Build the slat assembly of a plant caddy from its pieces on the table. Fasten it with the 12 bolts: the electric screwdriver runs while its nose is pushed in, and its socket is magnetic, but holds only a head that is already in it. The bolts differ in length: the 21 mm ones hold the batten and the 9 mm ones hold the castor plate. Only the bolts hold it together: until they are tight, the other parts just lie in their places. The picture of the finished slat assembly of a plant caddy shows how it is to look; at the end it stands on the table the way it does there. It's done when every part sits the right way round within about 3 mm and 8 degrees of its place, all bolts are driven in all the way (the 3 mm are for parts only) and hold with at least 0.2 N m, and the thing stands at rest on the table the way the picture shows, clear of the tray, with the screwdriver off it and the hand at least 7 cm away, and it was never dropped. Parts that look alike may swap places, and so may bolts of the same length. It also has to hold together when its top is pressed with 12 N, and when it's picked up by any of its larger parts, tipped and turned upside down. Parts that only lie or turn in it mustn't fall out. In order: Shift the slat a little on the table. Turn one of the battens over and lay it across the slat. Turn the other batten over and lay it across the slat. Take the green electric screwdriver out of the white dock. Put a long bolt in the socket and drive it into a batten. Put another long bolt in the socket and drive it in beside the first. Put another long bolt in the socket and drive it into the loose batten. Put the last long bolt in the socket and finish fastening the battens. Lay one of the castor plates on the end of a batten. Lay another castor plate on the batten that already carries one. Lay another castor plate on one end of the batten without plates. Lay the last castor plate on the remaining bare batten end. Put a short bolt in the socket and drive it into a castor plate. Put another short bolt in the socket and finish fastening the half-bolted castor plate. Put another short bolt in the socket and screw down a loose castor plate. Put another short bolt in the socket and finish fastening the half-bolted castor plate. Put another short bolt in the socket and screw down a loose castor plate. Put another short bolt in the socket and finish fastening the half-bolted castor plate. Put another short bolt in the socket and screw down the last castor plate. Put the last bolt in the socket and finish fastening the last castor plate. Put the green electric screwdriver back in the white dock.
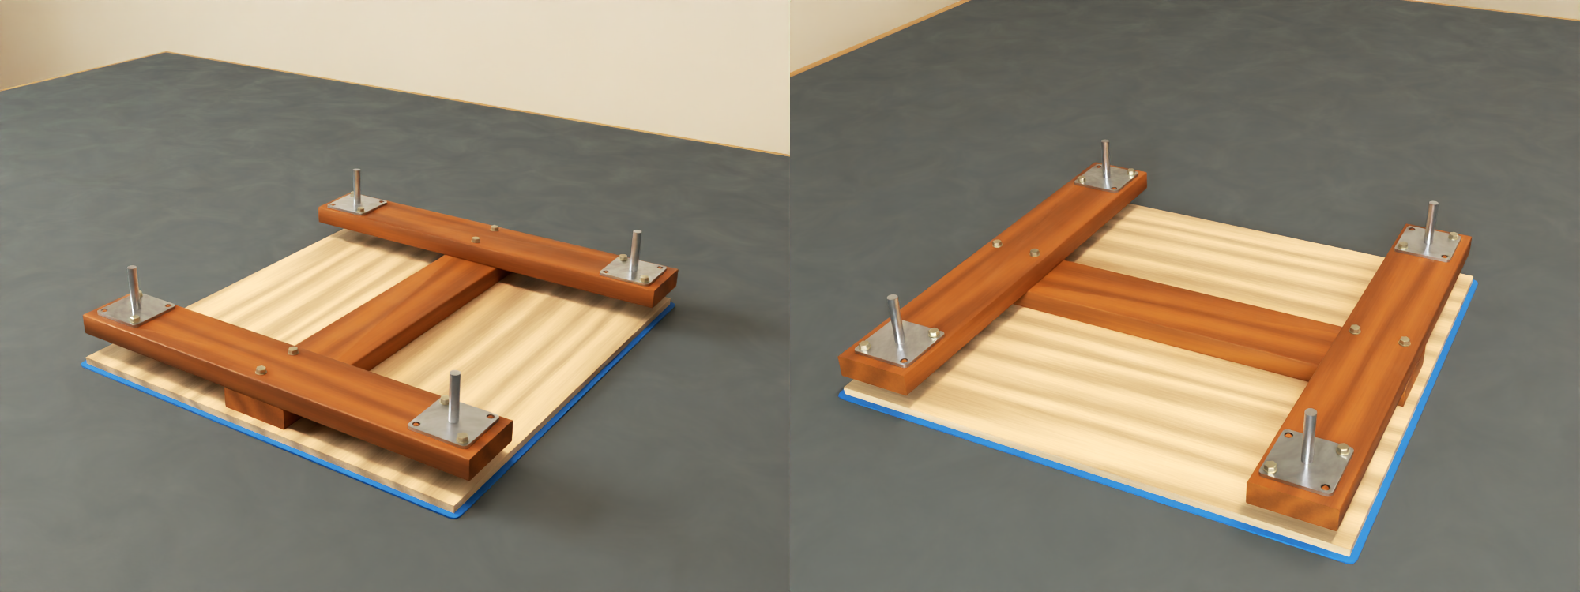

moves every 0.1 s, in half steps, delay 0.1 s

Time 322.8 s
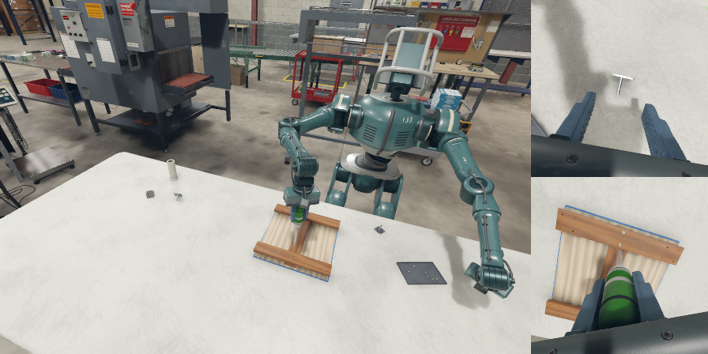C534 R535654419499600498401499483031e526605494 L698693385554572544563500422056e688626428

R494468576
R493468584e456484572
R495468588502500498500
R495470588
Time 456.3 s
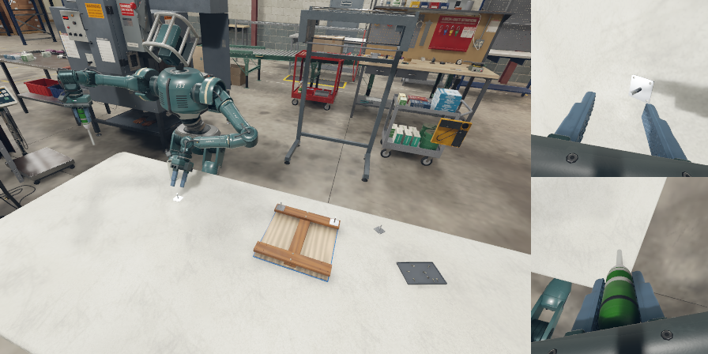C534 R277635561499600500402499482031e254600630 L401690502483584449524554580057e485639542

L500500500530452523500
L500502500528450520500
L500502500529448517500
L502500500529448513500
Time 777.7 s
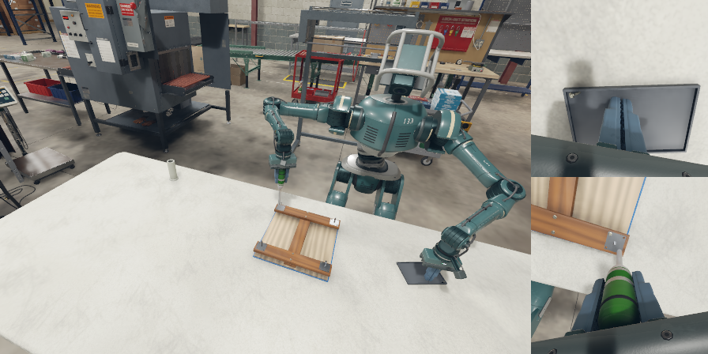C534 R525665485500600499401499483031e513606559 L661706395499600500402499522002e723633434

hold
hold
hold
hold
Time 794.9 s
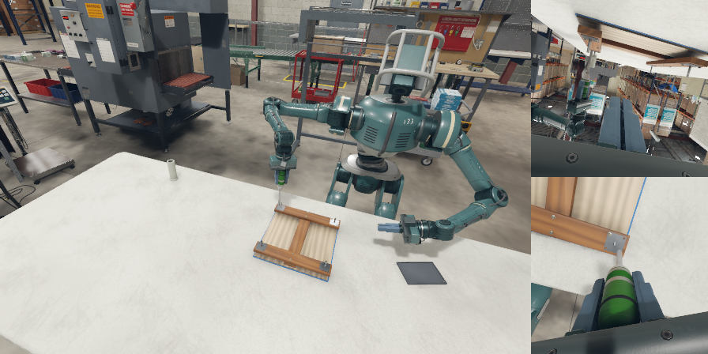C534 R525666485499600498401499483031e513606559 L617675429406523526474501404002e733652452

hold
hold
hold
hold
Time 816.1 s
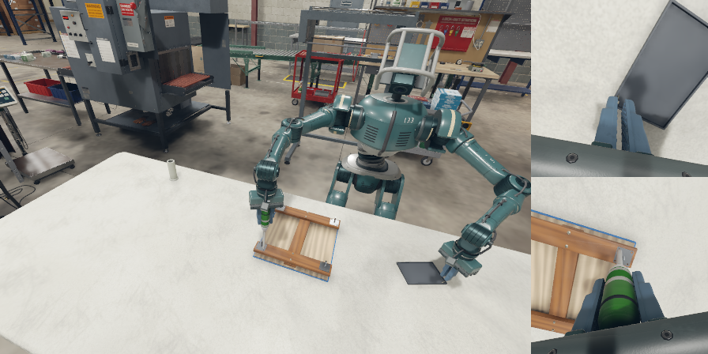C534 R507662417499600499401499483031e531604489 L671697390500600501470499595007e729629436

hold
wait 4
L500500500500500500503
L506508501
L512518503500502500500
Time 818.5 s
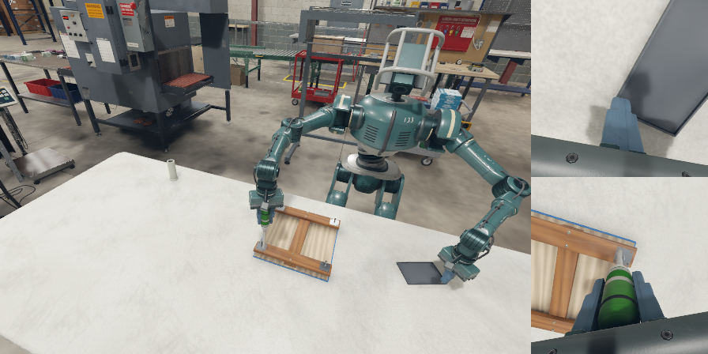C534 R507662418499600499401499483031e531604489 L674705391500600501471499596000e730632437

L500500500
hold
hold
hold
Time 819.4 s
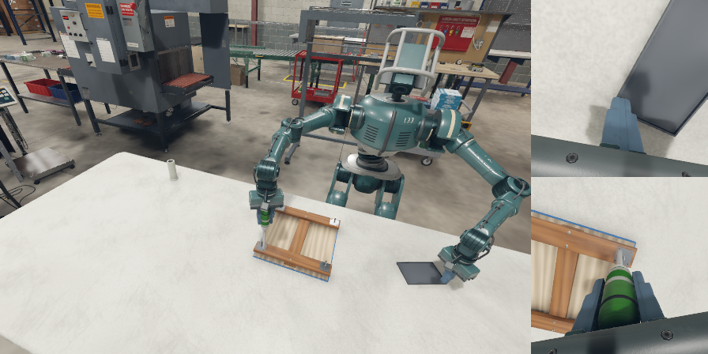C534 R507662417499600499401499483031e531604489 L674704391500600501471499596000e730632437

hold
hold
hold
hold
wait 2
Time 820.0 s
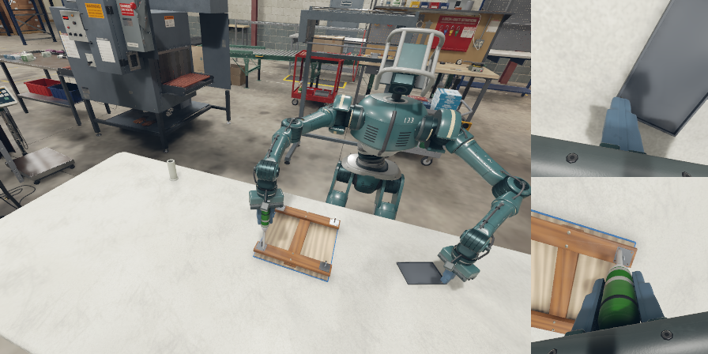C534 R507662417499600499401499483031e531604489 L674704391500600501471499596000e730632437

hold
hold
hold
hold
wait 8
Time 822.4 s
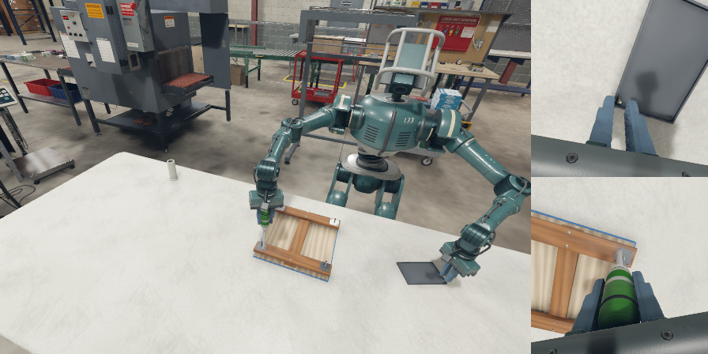C534 R507662417499600499401499483031e531604489 L671698391500600500490500600014e730629436

L498500500500502500500
hold
hold
hold
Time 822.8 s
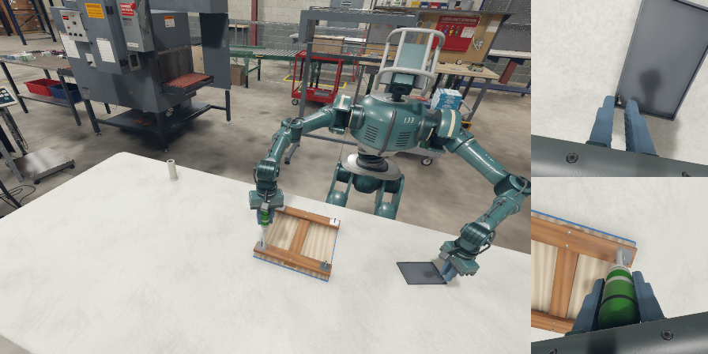C534 R507662417499600499401499483031e531604489 L671697391500600500492500600014e729629436

hold
hold
hold
hold
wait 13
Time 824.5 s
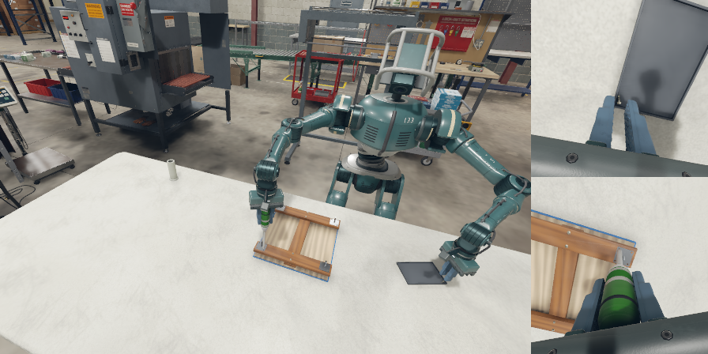C534 R507662417499600499401499483031e531604489 L671697391500600500492500600014e729629436

hold
hold
hold
hold
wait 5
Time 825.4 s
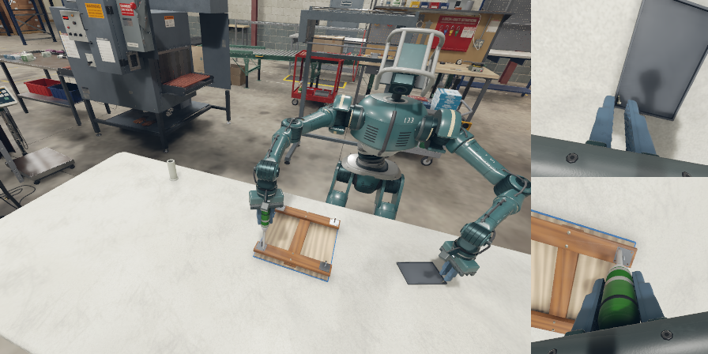C534 R507662417499600499401499483031e531604489 L671697391500600500492500600014e729629436

hold
hold
hold
L504504502500492500500
L510514505500478500500
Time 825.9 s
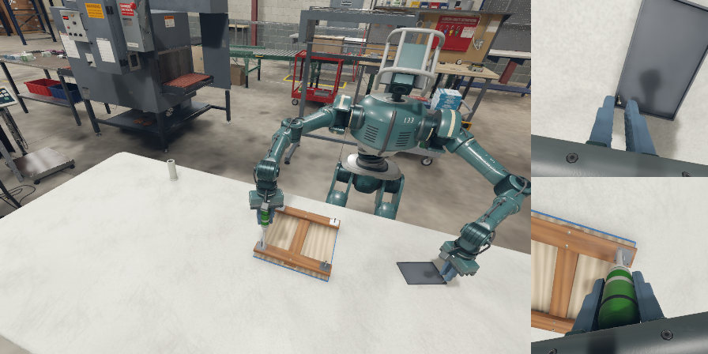C534 R507662417499600499401499483031e531604489 L671697391500600500491500600014e730629436

L513520507500468500500
L513522507500466500500
L510520505500474500500
L504516502500488500500
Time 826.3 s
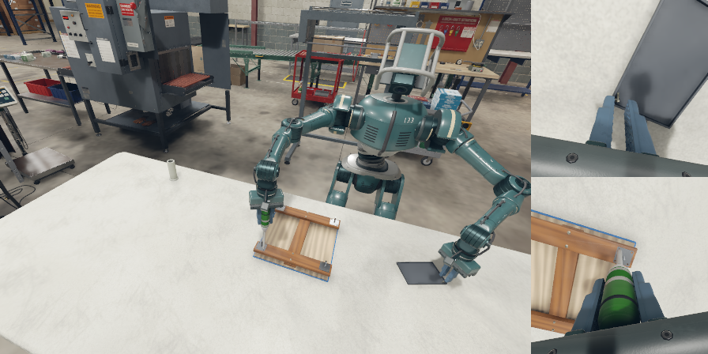C534 R507662417499600499401499483031e531604489 L674702392500600500469500595014e731631438

L502514502
L502514500
L500510500500500500500
hold
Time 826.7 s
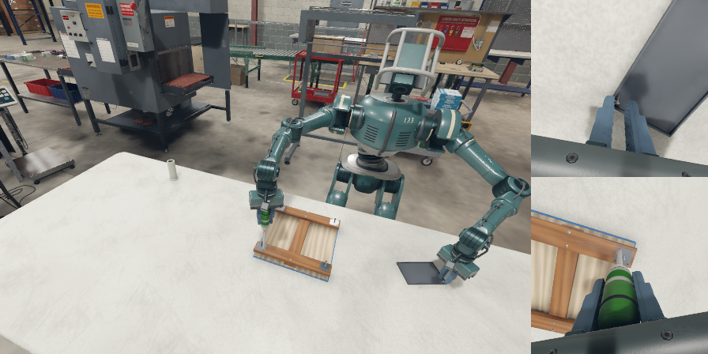C534 R507662417499600499401499483031e531604489 L674705392500600500466500594014e731633438

L500502502500492500500
L500500502500480500500
L498500504500472500500
L498500504500468500500
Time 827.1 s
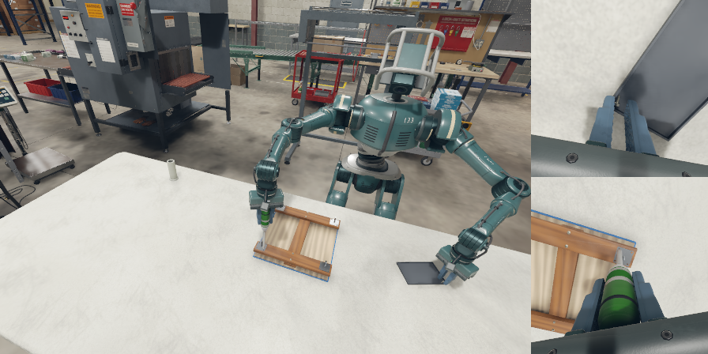C534 R507662417499600499401499483031e531604489 L674705393500600500457500590014e731633438

L498500504500466500500
L498500504500466500500e500498500
L496500506500466500500
L496500504500466500500
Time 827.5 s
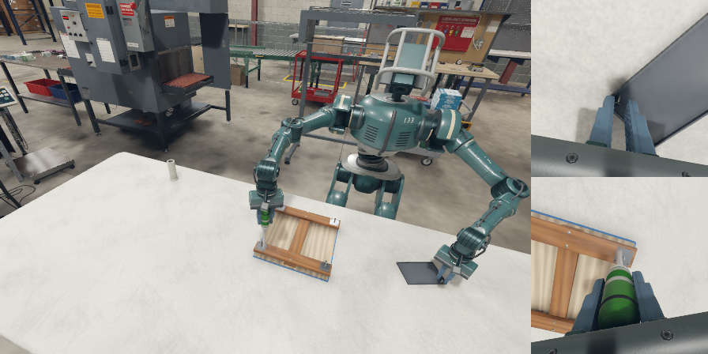C534 R507662417499600499401499483031e531604489 L673705394500600500435500576014e731633438

L496500504500466500500
L496500504500466500500
L496500504500466500500
L496500502500466500500
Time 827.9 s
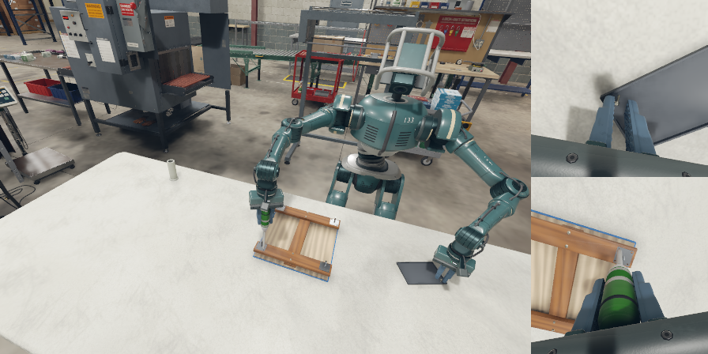C534 R507662417499600499401499483031e531604489 L672705395501600501417500556014e730634439

L494500501500466500500
L494500501500468500500
L496500502500468500500
L496500502500466500500
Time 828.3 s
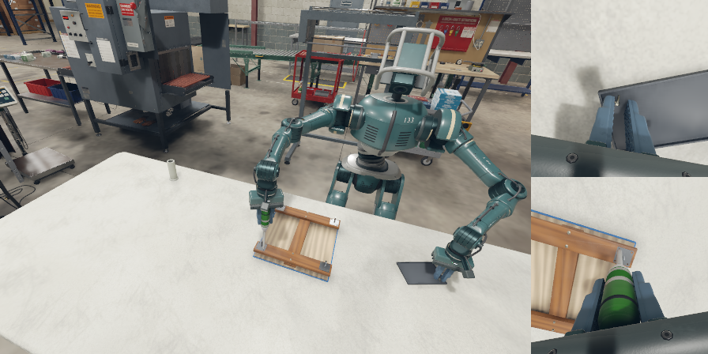C534 R507662417499600499401499483031e531604489 L671705395501600501405500533014e729636439

L494500499500466500500
L494500499500466502500e496498498
L496500500500466500500
L496500500500466500500
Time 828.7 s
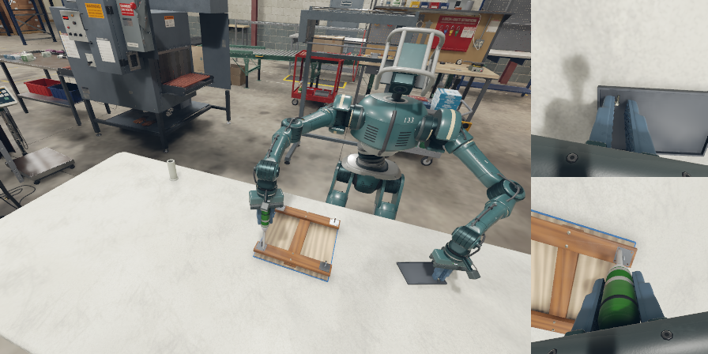C534 R507662417499600499401499483031e531604489 L670705395500600501400500506014e729636439

L494500499500466500500
L494500499500468500500
L496500500500478500500
L500500500500490500500
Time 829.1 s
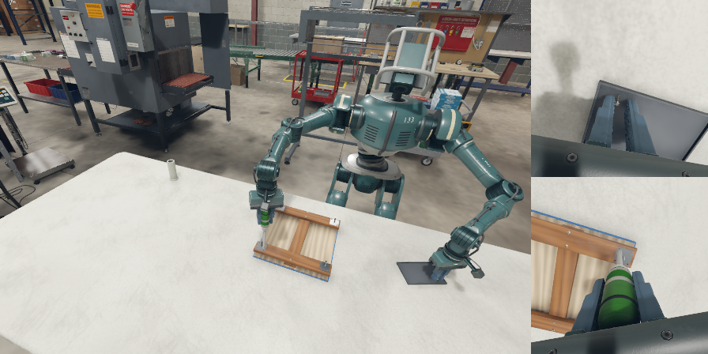C534 R507662417499600499401499483031e531604489 L668705395500600501402500481014e727637439

L502494498
L502484498
L500478496498504500500
L503476490500510500500
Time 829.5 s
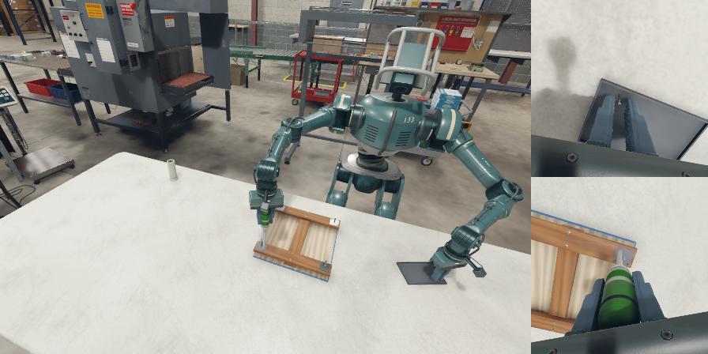C534 R507662417499600499401499483031e531604489 L669703395500600501402500480014e728636439

L505476486500514500500
L507476485500516500500
L505482488500514500500
L503492494
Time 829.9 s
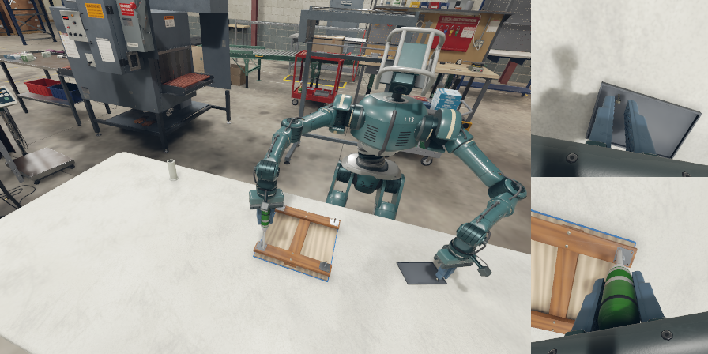C534 R507662417499600499401499483031e531604489 L670698392500600501400500490014e728634438

L500498498
hold
hold
hold
hold
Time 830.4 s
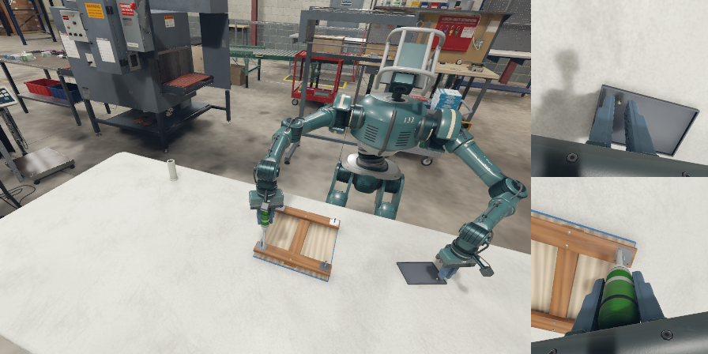C534 R507662417499600499401499483031e531604489 L670697391500600501400500492014e728634437

hold
hold
hold
hold
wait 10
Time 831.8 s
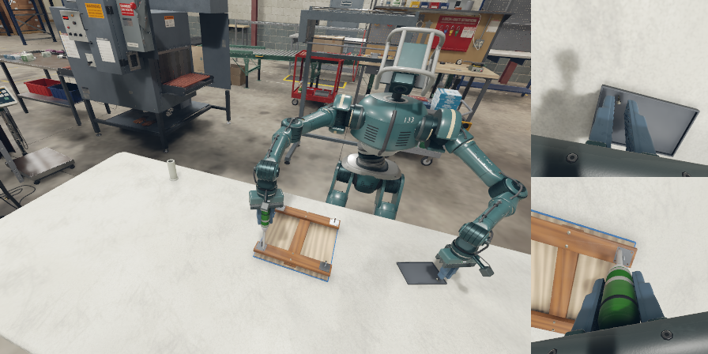C534 R507662417499600499401499483031e531604489 L670697391500600501400500492014e728634437

hold
hold
hold
hold
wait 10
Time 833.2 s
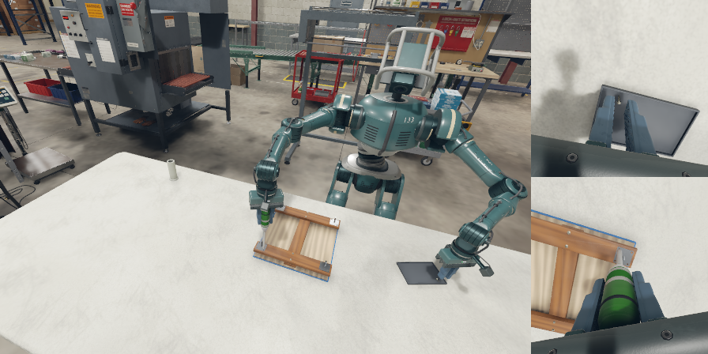C534 R507662417499600499401499483031e531604489 L670697391500600501400500492014e728634437

hold
hold
hold
hold
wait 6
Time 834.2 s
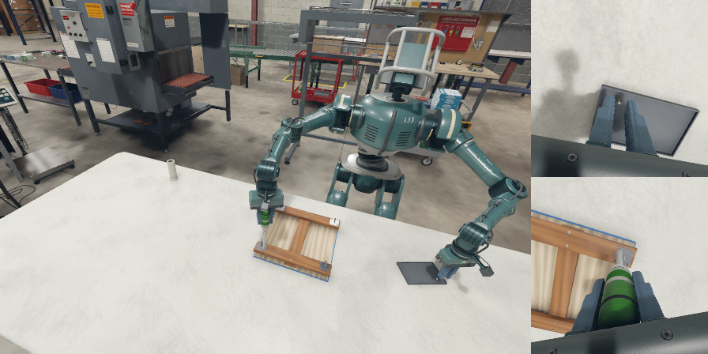C534 R507662417499600499401499483031e531604489 L670697391500600501400500492014e728634437

hold
hold
hold
hold
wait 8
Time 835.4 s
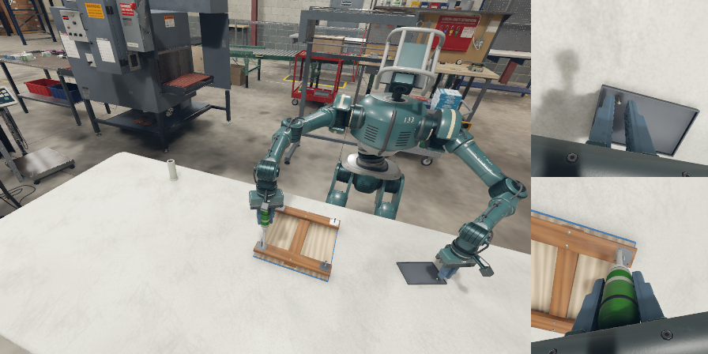C534 R507662417499600499401499483031e531604489 L670697391500600501400500492014e728634437

hold
hold
hold
hold
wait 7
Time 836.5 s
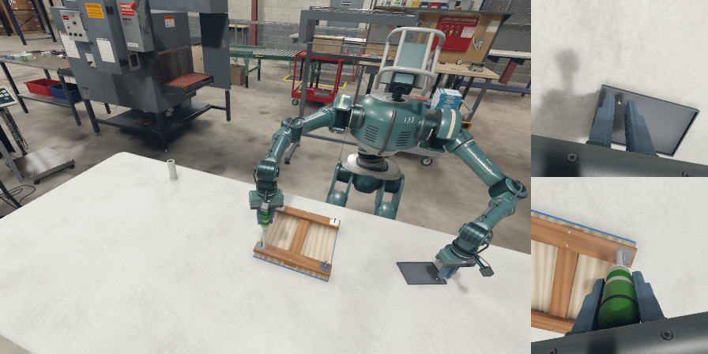C534 R507662417499600499401499483031e531604489 L670697391500600501400500492014e728634437

hold
hold
hold
hold
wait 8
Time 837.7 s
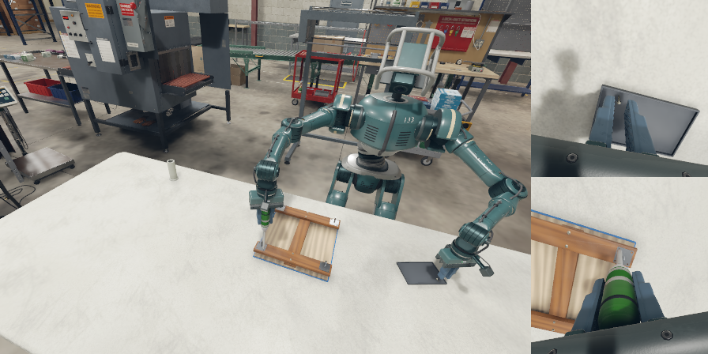C534 R507662417499600499401499483031e531604489 L670697391500600501400500492014e728634437

hold
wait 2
L500502502500498500496
L499512506500488500500
L497522512500476500500
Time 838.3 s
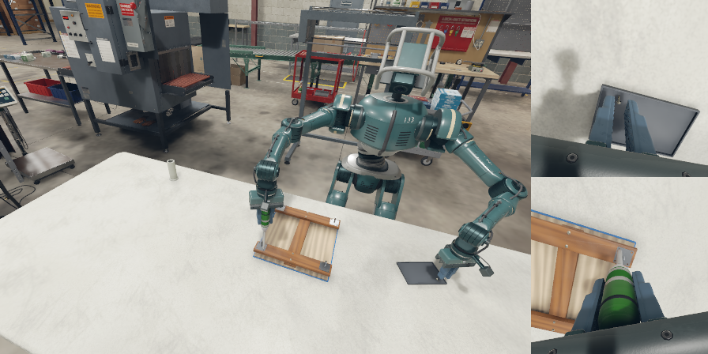C534 R507662417499600499401499483031e531604489 L670699392500600501401500485010e728634438

L497526514500472500500
L497526512500474500500
L497522508500484500500
L498516504
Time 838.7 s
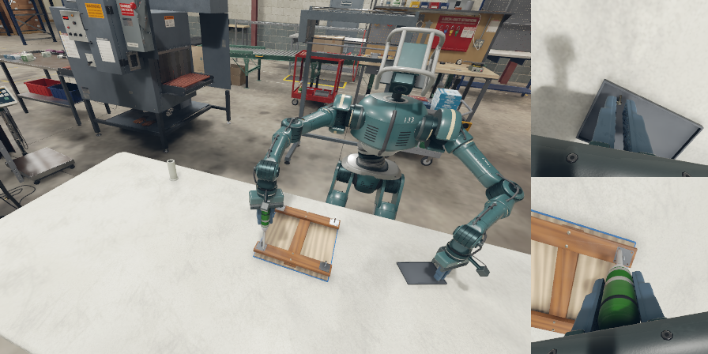C534 R507662417499600499401499483031e531604489 L669704394500600501405501470010e728637439

L500512500
L500510500
L500506500
hold
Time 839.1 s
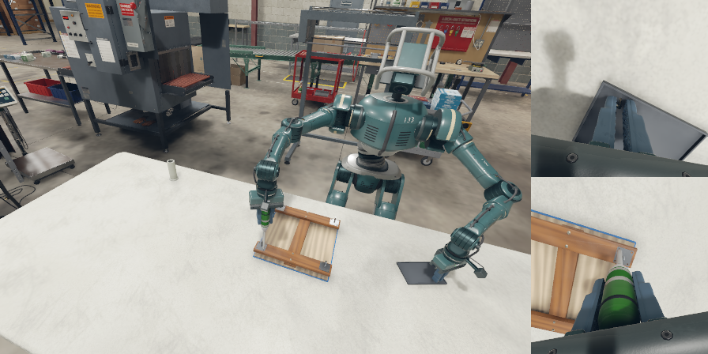C534 R507662417499600499401499483031e531604489 L669706394500600501405500470010e727638439

hold
L502500502500500500490
hold
L500500500
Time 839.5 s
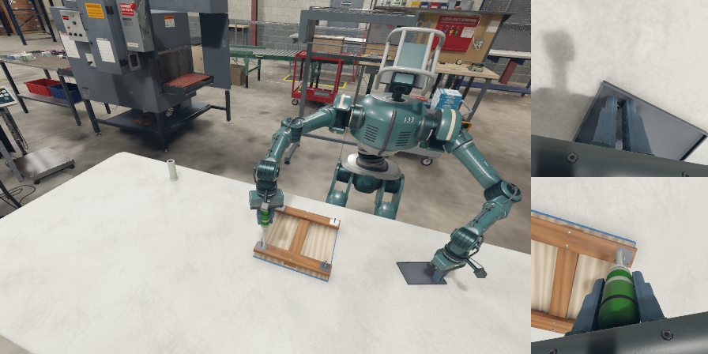C534 R507662417499600499401499483031e531604489 L669706394500600501405500470006e727638439

hold
hold
hold
hold
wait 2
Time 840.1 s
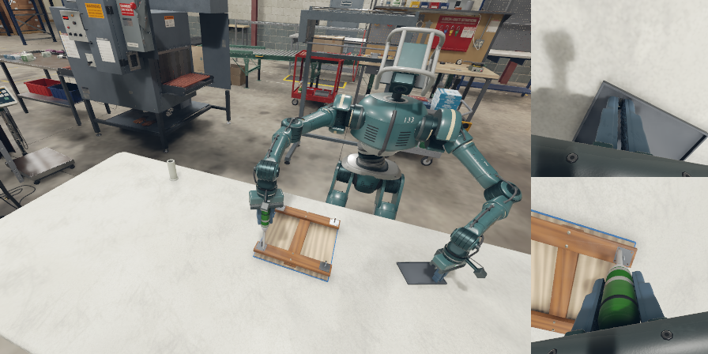C534 R507662417499600499401499483031e531604489 L669706394500600501405501470006e727638439

hold
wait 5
L502492500
L502484502
L499486506500512500500
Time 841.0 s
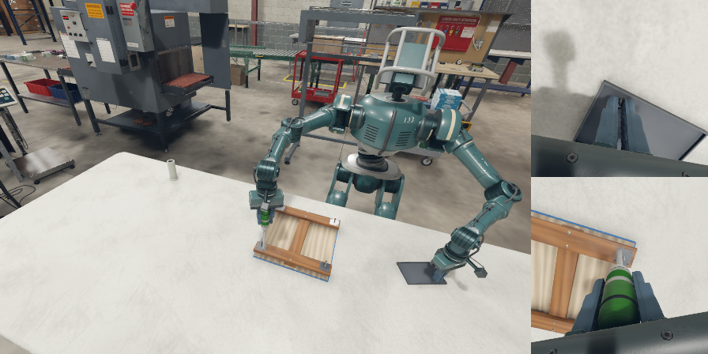C534 R507662417499600499401499483031e531604489 L669705395500600501405501470006e728638439

L499492508500526500500e508490497
L499498512500538500500
L501500514500544500500
L501504512500532500500
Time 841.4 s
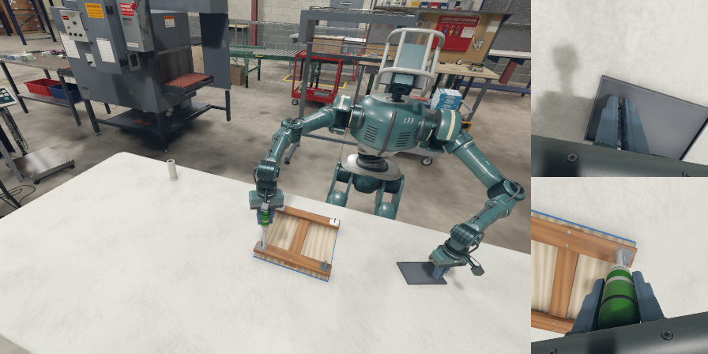C534 R507662417499600499401499483031e531605489 L669704397500600500400500497006e730636439

L501508506502516500500
L500512502
L498512502500502500500
L500508500
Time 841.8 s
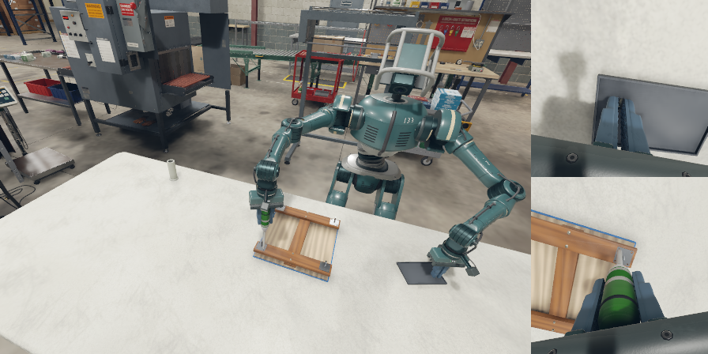C534 R507662417499600499401499483031e531605489 L669706398500600501400500504006e729637439

L500502500500500502514
L500500500500500502504
hold
hold
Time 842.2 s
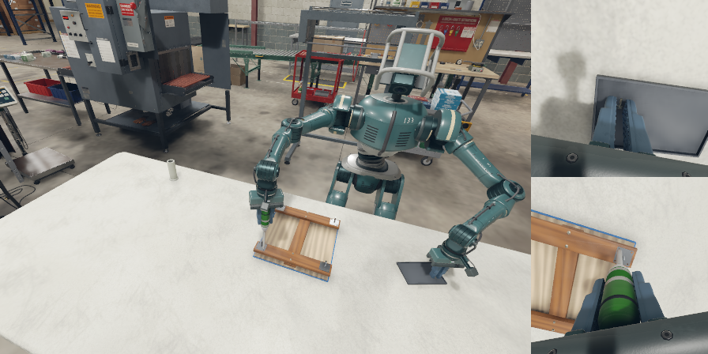C534 R507662417499600499401499483031e531605489 L669706398500600501400500504010e730637440

hold
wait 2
L500490500
L500478498500500500503
L501472494500500500503
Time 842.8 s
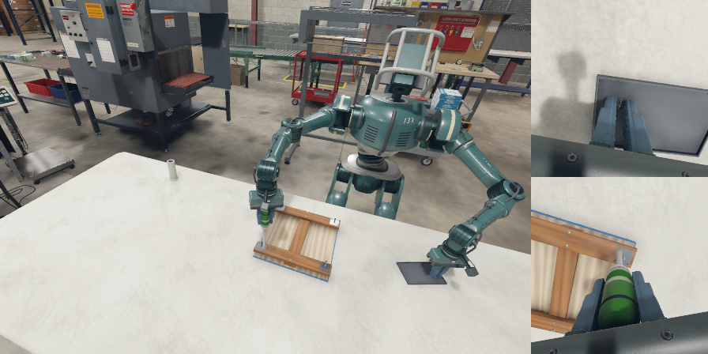C534 R507662417499600499401499483031e531605489 L669705398500600501400500504010e730636439

L501474490500500500496
L499474486
L499474484
L499484490
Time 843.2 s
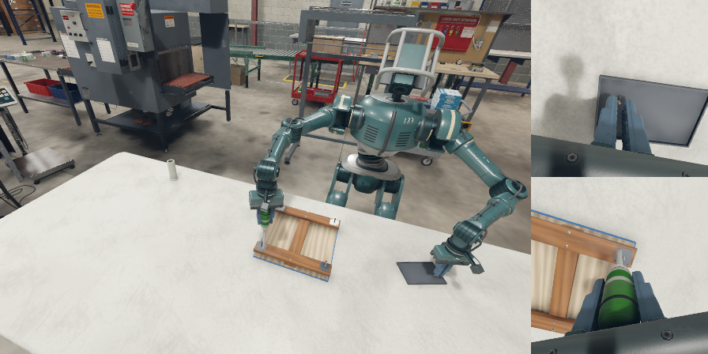C534 R507662417499600499401499483031e531605489 L669699395500600501400500504008e730634438

hold
hold
hold
hold
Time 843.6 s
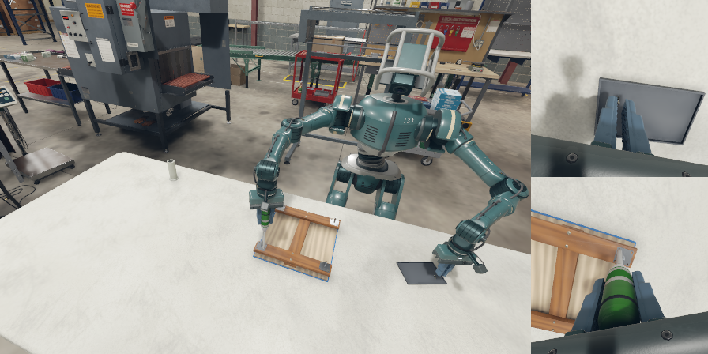C534 R507662417499600499401499483031e531605489 L669697394500600501400500504008e729634438

hold
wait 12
R500500500 L500506500
R500506498 L500520500
R500510498 L500530502500498500500
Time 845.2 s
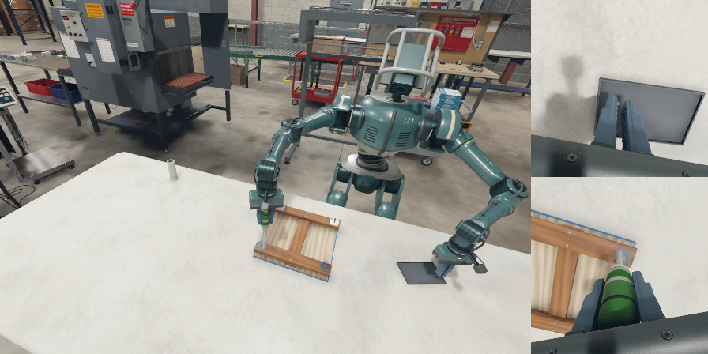C534 R507662417499600499401499483031e531605489 L669699394500600501400500504008e729635438

R502508500 L500528502
R502504500 L500522500
L500516500
L500512500
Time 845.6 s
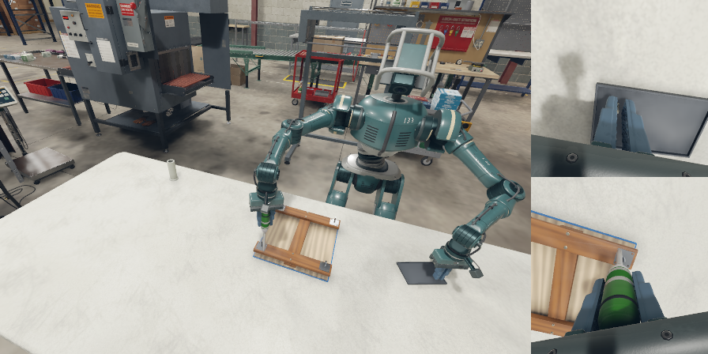C534 R507664417499600499401499483031e531606489 L669704394500600501400500503008e728637439

R500498500 L502512500
L502510502
L500506502
hold
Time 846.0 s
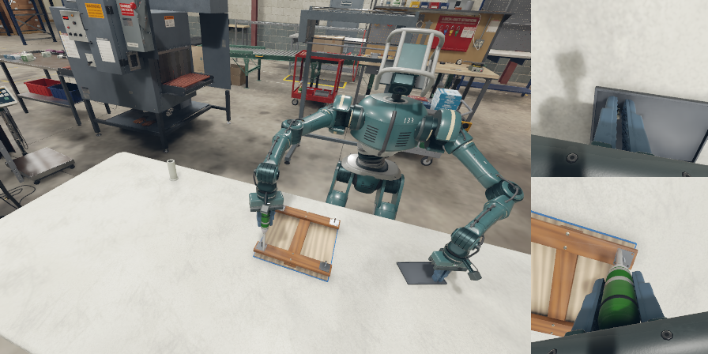C534 R507664417499600499401499483031e531606489 L669706395500600501400500503008e728637439

hold
hold
hold
hold
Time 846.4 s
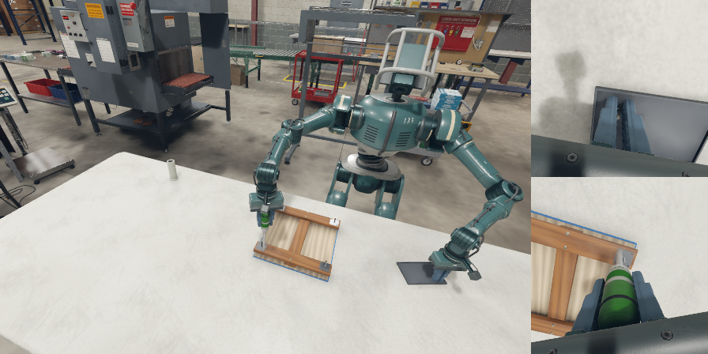C534 R507664417499600499401499483031e531606489 L669706395500600501400500503008e728637439

hold
hold
hold
L500502500500500500492
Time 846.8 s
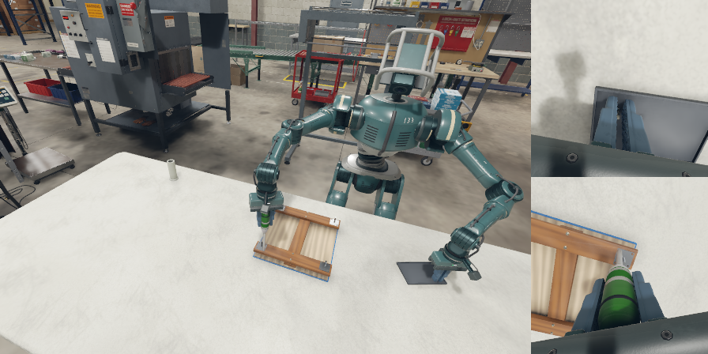C534 R507664417499600499401499483031e531606489 L669706395500600501400500503008e728637439

R500502500
R500506500
hold
hold
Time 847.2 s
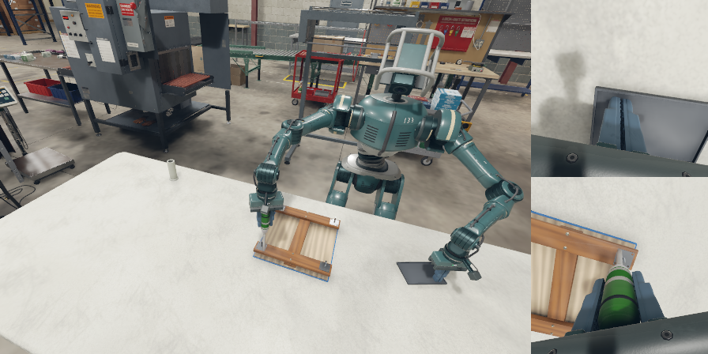C534 R507665417499600499401499483031e531606489 L669706394500600500400500503002e728637439

hold
hold
hold
hold
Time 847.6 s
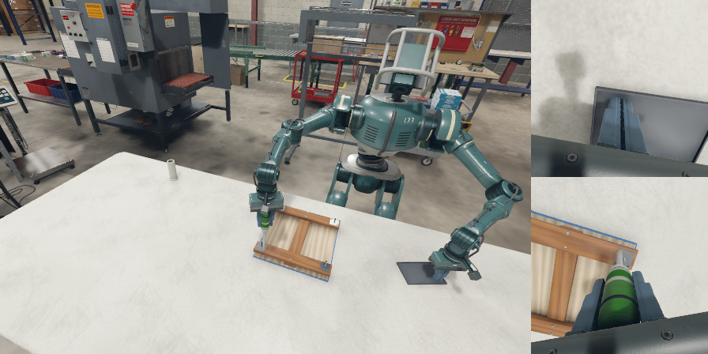C534 R507665417499600498401499483031e531606489 L669706394500600500400500503002e728637439

hold
hold
hold
hold
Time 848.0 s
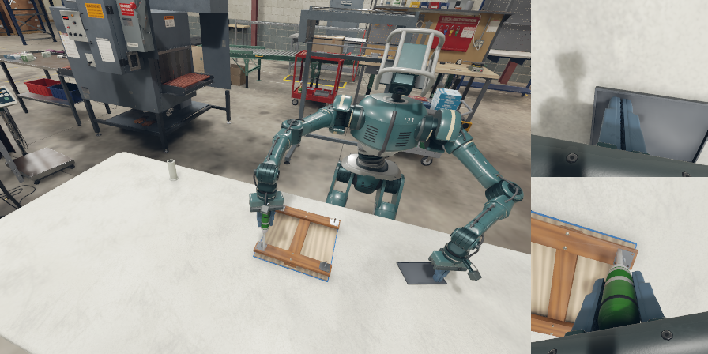C534 R507665417499600498401499483031e531606489 L669706394500600500400500503002e728637439

hold
hold
hold
hold
